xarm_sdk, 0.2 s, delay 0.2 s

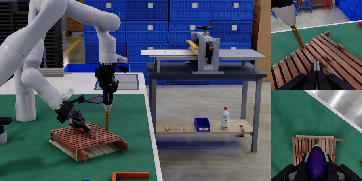R 499 -17 222, -1 9 -100, 58 -81 -8, 34. L 405 -54 86, 71 -1 -70, -9 -99 -8, 0. Camera 585 -1731 669, 2 97 -24, 100 -2 0
right.set_servo_cartesian([499.2, -16.7, 222.3, -175.4, -2.2, 35.1])
right.set_gripper_position(335)
left.set_servo_cartesian([405.2, -53.9, 86.4, -173.1, -45.2, -10.1])
left.set_gripper_position(0)

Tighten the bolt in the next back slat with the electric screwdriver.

right.set_servo_cartesian([499.5, -17.5, 219.6, -175.6, -2.3, 35.0])
right.set_gripper_position(237)
left.set_servo_cartesian([405.6, -52.3, 81.7, -172.7, -44.8, -10.3])
left.set_gripper_position(2)
